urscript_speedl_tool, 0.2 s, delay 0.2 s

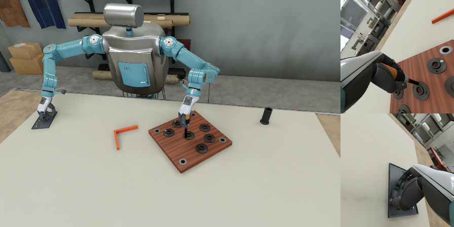R -746 791 955, 1 100 -1, -41 -1 -91, 8, tips 18 30 107, 18 63 108, 7 44 74. L 54 660 739, 7 100 -5, 50 1 86, 21, tips 15 -22 125, 24 -60 126, 7 -57 126. Base. Camera 1550, -2 63 78, 100 3 0

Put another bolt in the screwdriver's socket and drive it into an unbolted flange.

speedl(in_tool([0.000, 0.000, 0.000, 0.00, 0.00, 0.00]), a=5) # right
rq_move(241) # right
set_thumb([-0.001, 0.015, -0.009]) # right
set_index([0.003, -0.019, -0.007]) # right
set_middle([0.000, 0.000, 0.000]) # right
speedl(in_tool([0.000, 0.000, 0.000, 0.00, 0.00, 0.00]), a=5) # left
rq_move(240) # left
set_thumb([0.000, 0.000, 0.000]) # left
set_index([0.000, 0.000, 0.000]) # left
set_middle([0.000, 0.000, 0.000]) # left
set_base([0.000, 0.000, 0.00])
